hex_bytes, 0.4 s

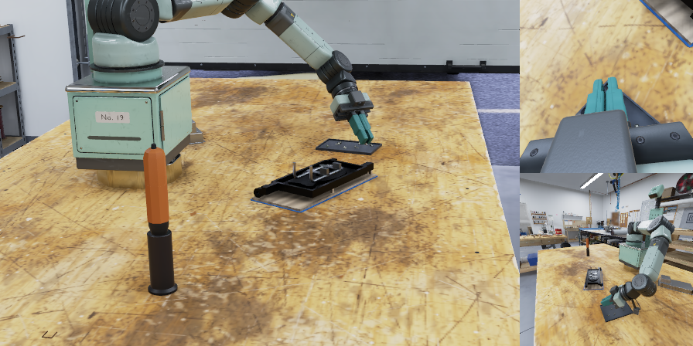R 254 530 1973, 30 67 -68, -91 -2 -42, 6. Camera 570, -1 30 95, 100 2 0

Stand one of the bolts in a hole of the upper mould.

A2492B86E7D15046B6F1F
